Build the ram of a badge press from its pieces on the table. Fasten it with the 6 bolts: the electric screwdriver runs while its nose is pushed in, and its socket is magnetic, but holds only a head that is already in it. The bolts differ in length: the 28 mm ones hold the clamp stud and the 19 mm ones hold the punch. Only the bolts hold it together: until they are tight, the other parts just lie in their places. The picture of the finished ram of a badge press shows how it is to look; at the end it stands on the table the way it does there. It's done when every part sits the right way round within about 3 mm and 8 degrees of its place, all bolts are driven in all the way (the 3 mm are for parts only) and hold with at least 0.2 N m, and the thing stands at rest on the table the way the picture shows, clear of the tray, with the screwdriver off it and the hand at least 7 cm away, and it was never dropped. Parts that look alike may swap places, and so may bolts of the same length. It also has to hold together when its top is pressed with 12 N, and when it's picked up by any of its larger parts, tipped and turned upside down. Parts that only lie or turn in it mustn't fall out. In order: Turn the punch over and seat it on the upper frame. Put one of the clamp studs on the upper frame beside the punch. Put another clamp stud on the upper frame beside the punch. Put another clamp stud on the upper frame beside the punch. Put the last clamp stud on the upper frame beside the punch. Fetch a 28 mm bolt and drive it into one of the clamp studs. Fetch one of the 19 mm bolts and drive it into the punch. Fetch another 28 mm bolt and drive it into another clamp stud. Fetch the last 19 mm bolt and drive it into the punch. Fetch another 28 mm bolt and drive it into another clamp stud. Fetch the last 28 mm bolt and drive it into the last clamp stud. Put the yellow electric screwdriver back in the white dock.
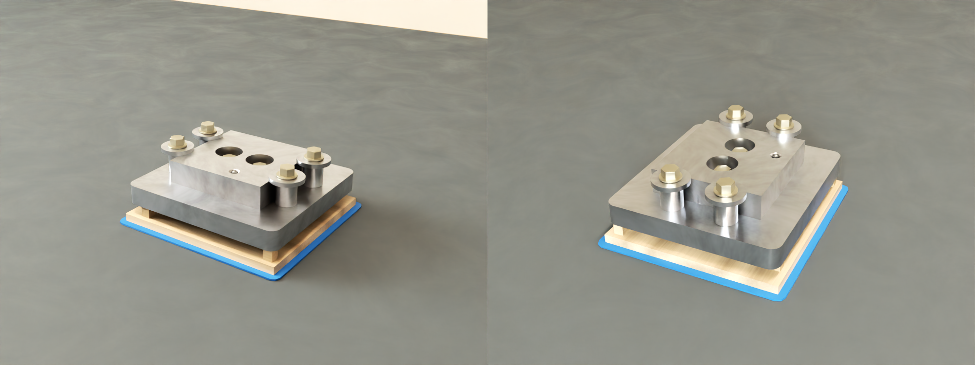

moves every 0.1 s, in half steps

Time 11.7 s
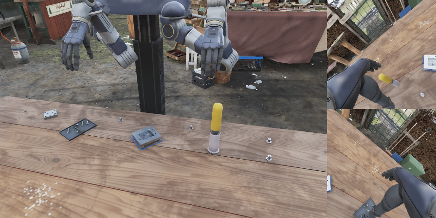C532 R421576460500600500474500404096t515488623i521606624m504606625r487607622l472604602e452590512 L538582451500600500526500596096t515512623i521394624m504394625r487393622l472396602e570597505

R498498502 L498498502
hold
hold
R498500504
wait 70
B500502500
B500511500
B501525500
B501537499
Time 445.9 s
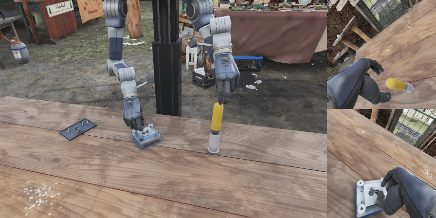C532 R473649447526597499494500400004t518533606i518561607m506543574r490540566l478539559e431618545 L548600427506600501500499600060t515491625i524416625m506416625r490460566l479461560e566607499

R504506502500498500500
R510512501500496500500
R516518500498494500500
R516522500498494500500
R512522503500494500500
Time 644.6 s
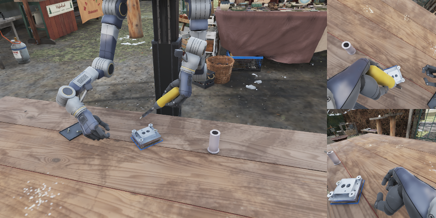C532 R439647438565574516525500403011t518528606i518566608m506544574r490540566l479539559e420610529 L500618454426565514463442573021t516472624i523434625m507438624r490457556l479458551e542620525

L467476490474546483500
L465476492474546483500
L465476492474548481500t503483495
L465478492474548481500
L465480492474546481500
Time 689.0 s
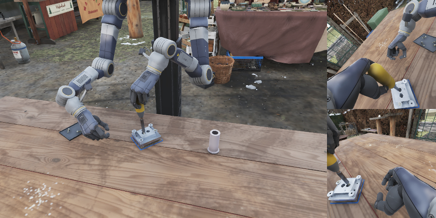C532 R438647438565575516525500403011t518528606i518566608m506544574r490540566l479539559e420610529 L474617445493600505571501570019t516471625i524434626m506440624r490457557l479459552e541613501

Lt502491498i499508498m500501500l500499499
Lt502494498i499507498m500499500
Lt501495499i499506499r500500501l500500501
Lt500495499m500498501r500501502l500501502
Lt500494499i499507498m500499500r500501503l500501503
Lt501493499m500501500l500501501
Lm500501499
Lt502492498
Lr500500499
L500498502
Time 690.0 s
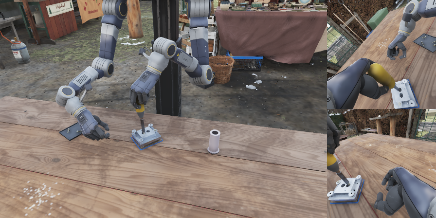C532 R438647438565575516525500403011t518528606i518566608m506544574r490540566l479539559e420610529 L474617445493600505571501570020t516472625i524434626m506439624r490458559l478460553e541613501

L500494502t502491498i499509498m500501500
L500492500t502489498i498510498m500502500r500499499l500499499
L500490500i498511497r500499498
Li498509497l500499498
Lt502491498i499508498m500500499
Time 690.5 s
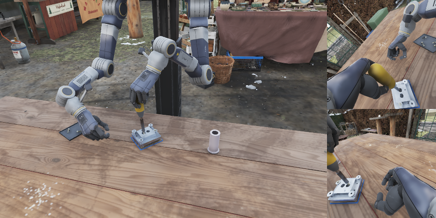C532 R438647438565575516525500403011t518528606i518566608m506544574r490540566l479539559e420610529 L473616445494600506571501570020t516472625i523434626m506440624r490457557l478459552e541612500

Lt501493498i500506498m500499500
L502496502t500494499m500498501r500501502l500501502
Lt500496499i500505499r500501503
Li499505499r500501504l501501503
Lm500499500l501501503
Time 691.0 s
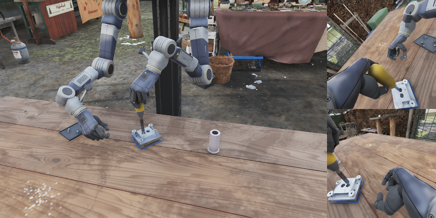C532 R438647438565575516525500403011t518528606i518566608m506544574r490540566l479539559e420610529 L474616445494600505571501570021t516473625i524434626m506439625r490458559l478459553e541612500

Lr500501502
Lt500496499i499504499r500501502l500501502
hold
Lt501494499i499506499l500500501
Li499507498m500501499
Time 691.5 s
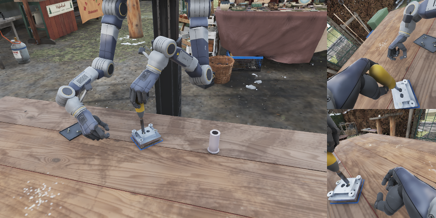C532 R438647438565575516525500403011t518528606i518566608m506544574r490540566l479539559e420610529 L474615445494600505571501570022t515473625i524434626m506438625r490459562l479461556e541612500

Lt502492498r500499499l500499499
Lt502493498i499506498m500501500r500499498
hold
Lt503492498i499508498m500501500l500500499
Lt503491498r500500498l500500498
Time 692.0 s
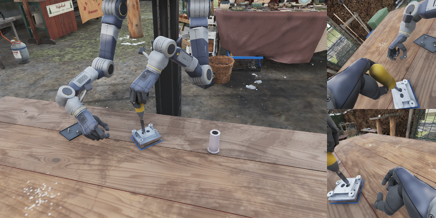C532 R438647438565575516525500403011t518528606i518566608m506544574r490540566l479539559e420610529 L473615445494600505571501570021t516472625i524434626m506439625r490459561l479460555e541612500

Lt503490498i499509498m500502500r500499497
Lt502490498m500501500l500499498
Lr500499498l500499498
Lt502492499i499508498
Lt501494499i499507498m500499500
Li499506498m500498500r500501501l500500501
Lt500495499r500501502l500501502
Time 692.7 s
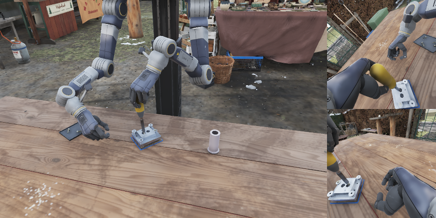C532 R438647438565575516525500403011t518528606i518566608m506544574r490540566l479539559e420610529 L474615445494600505571501570020t516472625i524434626m506439624r490458558l479459553e541612500

Lt500496499i500505499m500498501r500501503l500501503
Lr500501503l500501503
Lr500501503
Ll500501502
Lt500496499i499504499r500500502
Lr500500502
Ll500500501
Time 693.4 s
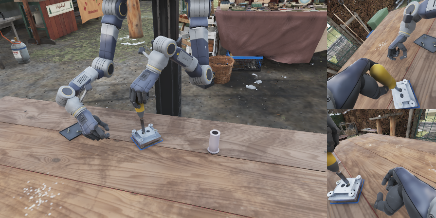C532 R438647438565575516525500403011t518528606i518566608m506544574r490540566l479539559e420610529 L473615445494600505571501570022t515473625i524434626m506438625r490459563l479461557e541612500

hold
Lt501495499
Li499505499
Lr500500499l500500499
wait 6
Lt501496499i500504499
hold
Lr500500501l501500501
Lt501495499
Li499505499r500499500
Lt502494499r500500499l500500499
hold
Lr500500499
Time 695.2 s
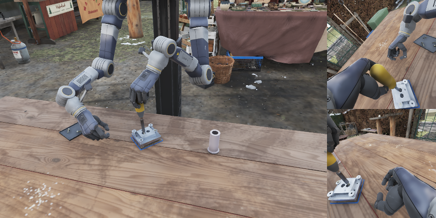C532 R438647438565575516525500403011t518528606i518566608m506544574r490540566l479539559e420610529 L473615445494600505571501570021t516472625i524434626m506438625r490459562l479461556e541612500

Lt501495499
hold
Lt501496499i499504499
L500498504r500500501
L499498508t500496499l500500501
L499498512
L499498510t501495499
Li499505498
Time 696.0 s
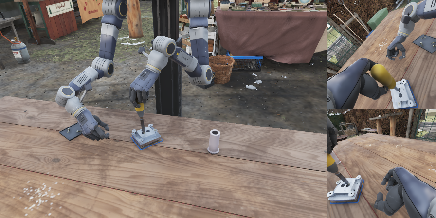C532 R438647438565575516525500403011t518528606i518566608m506544574r490540566l479539559e420610529 L473615446493600505571501570021t515473625i524434626m506438625r490459563l479461557e541613501

L502500502r500500499l500500499
L502504500
L500506502t502493498i499506498m500501499r500500498
L500506502t503490498i499508498m500502499r500500497l500499498
Lt503489498i499509498m500503499
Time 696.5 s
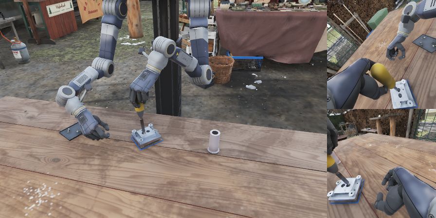C532 R438647439565575516525500403011t518528606i518566608m506544574r490540566l479539559e420610529 L473616447493600505571501570020t515472624i524434625m506438625r490459562l479461556e541613502

Lt503486497i499511498m500504499r500500497l500499498
Li498512497m500503499r500499497l500499498
Lt502489497i498510497l500499498
Lt502494498i498508497m500498500r500499498l500499498
Lt502495499i499507498m500497501
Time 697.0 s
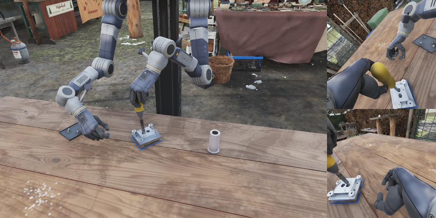C532 R438647438565575516525500403011t518528606i518566608m506544574r490540566l479539559e420610529 L473616447493600505571501570017t516470624i524433626m506442623r490458557l479459553e541613502

Lt501496499i499506499m500497501r500500501l500501500
Lt501493499i499509498m500499500l500501501
Lt502491498i499510497m500501499r500500501
Lr500499499l500499499
Lt502492498i499508498m500501500
Lt502491498i498509498
Lr500500499
Ll500500499
Lt502492498i499508498
hold
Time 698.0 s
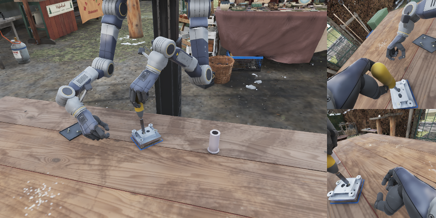C532 R438647438565575516525500403011t518528606i518566608m506544574r490540566l479539559e420610529 L473616447493600505571501570018t517471625i524434626m506441624r490457556l478458551e541613502

Lt502493498m500499500
Li499507498l500500501
Lr500500501
Lt502491498i499509497m500501500
Lt502489498i498511497r499500500
Lt502488497m500502499
Ll501500499
Lt502490498i499510498m500501500r500499499
Lt502491498
Li499509497m500499500
Lt502493499i499508498m500498501
Lt501495499i499507498l500500501
Lr500501501
Lt500495499r500501502l500501502
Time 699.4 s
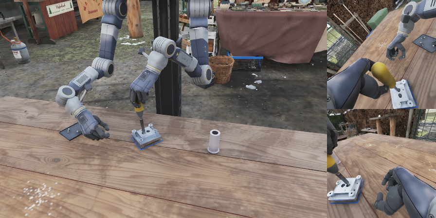C532 R438647438565575516525500403011t518528606i518566608m506544574r490540566l479539559e420610529 L473616447493600505571501570019t517471625i524434626m506440624r490457556l478458551e541613502

Li499506499m500499500r500501502
Lt500495499r500501502l501501502
Lm500499500r500501502
Lt500496499l500500502
Lm500499500r500500502
Li500505499
Lt500494499i499506498r500500501
Lt500493499i499507498m500501500
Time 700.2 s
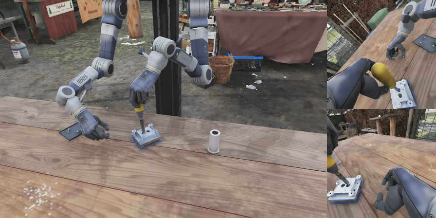C532 R438647438565575516525500403011t518528606i518566608m506544574r490540566l479539559e420610529 L473616447493600505571501570020t516472625i524435626m506438624r490459561l478459555e541613502

Lt501492498i499508498r500500498l501500499
Lt501491498m500502500l500500498
Lt501492498i499507498m500501500r500499497
Lt501494499
Li499506499m500499500
Lt501495499r500500501
Ll501500501
Li499505498m500499500
Lt500496499r500501502l501500502
Li499504499
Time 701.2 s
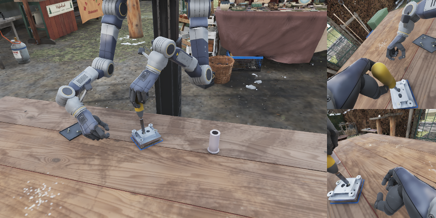C532 R438647438565575516525500403011t518528606i518566608m506544574r490540566l479539559e420610529 L473616447493600505571501570020t516472625i524434626m506438624r490458560l479460554e541613502

Lt500494499i499507499
Lt501490498i499509498m500502499r500500499l500500499
Lm500503499r500499498l500500498
Lt501491498i499508498m500502500r500499497
L502500504t501493498i499507498l500499498
L502496504t501494499m500499501
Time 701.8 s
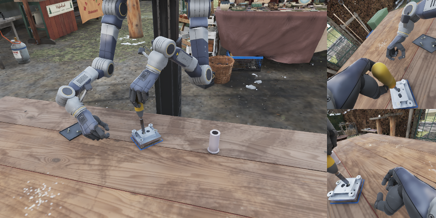C532 R438647438565575516525500403011t518528606i518566608m506544574r490540566l479539559e420610529 L473616447493600505571501570018t516471625i524435626m506441624r490458558l479459552e541613502

L502492504t501495499i499505499m500498501l500500501
L502490502t501496499r500500502
Lt500496499i499504499m500498500r500501503l500501502
Lr500501503l500501502
L500500504t498500500i500499500m500498500r500501502l500501502
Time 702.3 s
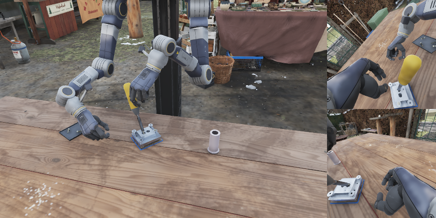C532 R438647438565575516525500403011t518528606i518566608m506544574r490540566l479539559e420610529 L473615447494600505571501570014t516468624i523439625m506438625r490459561l478460555e541613501

Lr500500502
L500498502r500500502l500500502
Lt500501500r500500502
Lr500500502l500500502
L502500502r500501503l501501503
hold
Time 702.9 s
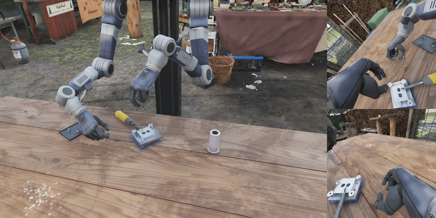C532 R438647438565575516525500403011t518528606i518566608m506544574r490540566l479539559e420610529 L473615447494600505571501570017t515469624i523438625m506437625r490459564l479461558e541613501

hold
hold
hold
hold
hold
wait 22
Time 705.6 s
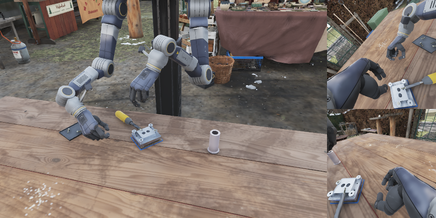C532 R438647438565575516525500403011t518528606i518566608m506544574r490540566l479539559e420610529 L473615447494600505571501570017t515469624i523438625m506437625r490460566l479461560e541613501

hold
hold
hold
hold
hold
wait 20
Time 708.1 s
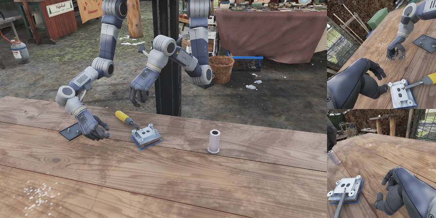C532 R438647438565575516525500403011t518528606i518566608m506544574r490540566l479539559e420610529 L473615447494600505571501570017t515469624i523438625m506437625r490460566l479461560e541613501

hold
hold
hold
hold
hold
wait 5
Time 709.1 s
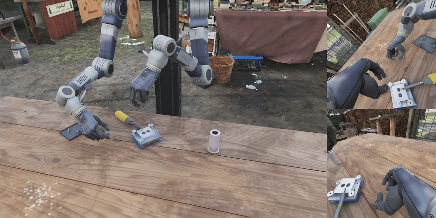C532 R438647438565575516525500403011t518528606i518566608m506544574r490540566l479539559e420610529 L473615447494600505571501570017t515469624i523438625m506437625r490460566l479461560e541613501

hold
hold
hold
hold
hold
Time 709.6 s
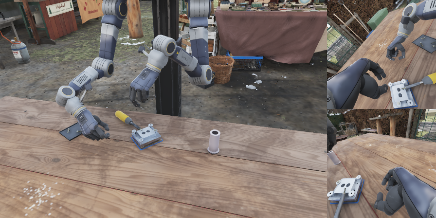C532 R438647438565575516525500403011t518528606i518566608m506544574r490540566l479539559e420610529 L473615447494600505571501570017t515469624i523438625m506437625r490460566l479461560e541613501

hold
hold
hold
hold
hold
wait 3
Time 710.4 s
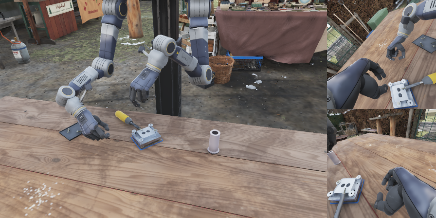C532 R438647438565575516525500403011t518528606i518566608m506544574r490540566l479539559e420610529 L473615447494600505571501570017t515469624i523438625m506437625r490460566l479461560e541613501

hold
hold
hold
hold
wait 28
L500498502t500504500i500495500m500496500
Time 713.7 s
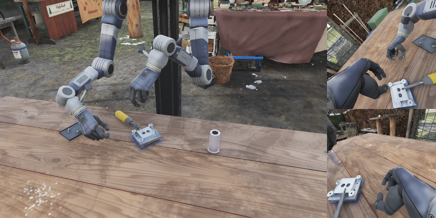C532 R438647438565575516525500403011t518528606i518566608m506544574r490540566l479539559e420610529 L473615447494600505571501570017t515469624i523438625m506437625r490460566l479461560e541613501

L495500509t500506500i500493500m500494500
L490502517498502498500t500504500i500496500m500497500
L480510533496504496500t500510500i500491500m500491500
L471516548493504495500t500504500i500497500m500497500
L463528561493504493500t500511500i500490500m500489500
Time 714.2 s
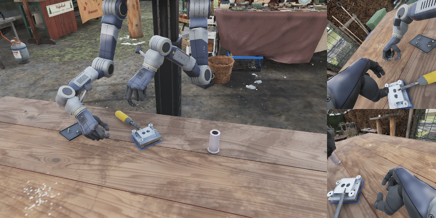C532 R438647438565575516525500403011t518528606i518566608m506544574r490540566l479539559e420610529 L469617453496600503573501569036t515479624i523428625m507428625r490460566l479461560e540614504

L455536566493506493500t500513500i500487500m500487500
L453542566491508493500
L455546566491506493500
L457548563493506495500
L459550563493506495500
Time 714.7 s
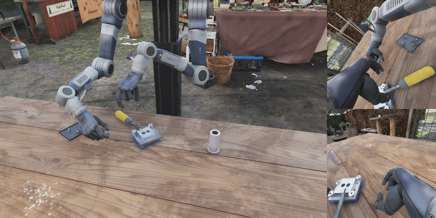C532 R438647438565575516525500403011t518528606i518566608m506544574r490540566l479539559e420610529 L457629470503600496577501564061t515491624i523415625m507415625r490460566l479461560e538617513

L464552556493506495500
L469552548493506495500
L476546535496504496500
L482536522496502498500
L491526511
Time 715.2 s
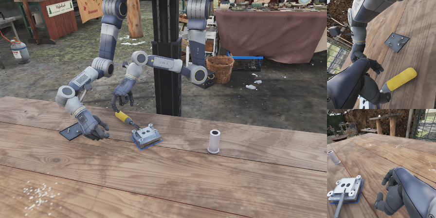C532 R438647438565575516525500403011t518528606i518566608m506544574r490540566l479539559e420610528 L449642481507599490579500561062t515492624i523415625m507415625r490460566l479461560e538618517

L496516504
hold
hold
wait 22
L500500502
L500502502
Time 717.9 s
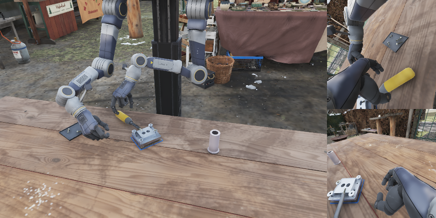C532 R438647438565575516525500403011t518528606i518566608m506544574r490540566l479539559e420610528 L448644481507599490579501561062t515492624i523415625m507415625r490460566l479461560e538618518

L498504504
L497510508
L495516513
L493522513
L493526513
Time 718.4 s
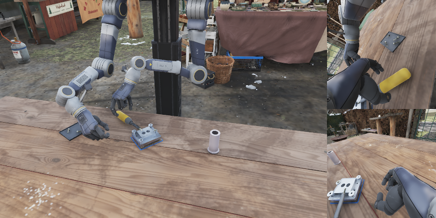C532 R438647438565575516525500403011t518528606i518566608m506544574r490540566l479539559e420610528 L446648483507599490579501561062t515492624i523415625m507415625r490460566l479461560e538619519

L493526511500502500500
L495524507
L498522502
L502522502
L502520502
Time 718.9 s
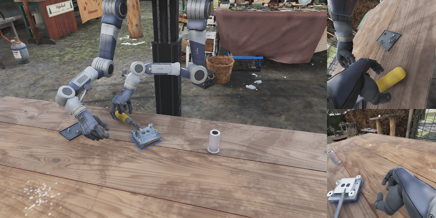C532 R438647438565575516525500403011t518528606i518566608m506544574r490540566l479539559e420610528 L445654484507599490580500560062t515492624i523415625m507415625r490460566l479461560e539619520

L502518500
L502512502
hold
L502502502
Lt500496500i500503500m500502500
